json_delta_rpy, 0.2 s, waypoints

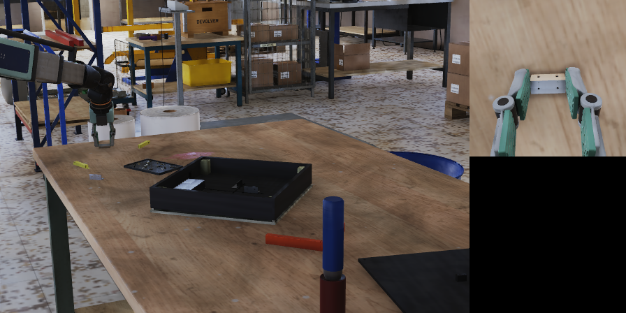R 550 458 27, 9 39 -92, 96 -26 -1, 35. Base. Camera 32 -1948 583, 36 90 -25, 93 -38 -2

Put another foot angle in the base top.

{"arm": {"position": {"x": 1.3, "y": 5.2, "z": 0.9}, "rotation": {"roll": -11.5, "pitch": 3.0, "yaw": -0.3}, "grip": 0.00}}
